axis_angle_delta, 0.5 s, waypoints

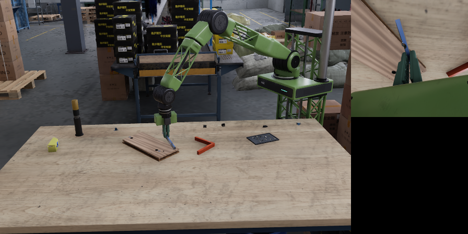R 990 156 48, -1 0 -100, -99 14 1, 6. Base. Camera 1671 1748 845, -39 -84 -37, -90 43 -3

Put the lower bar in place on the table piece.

position: 10.3 -4.7 -0.2; rotation: 0.01 -0.01 1.00 18.6; gripper: 0.0
base: 0.0 0.0 0.0
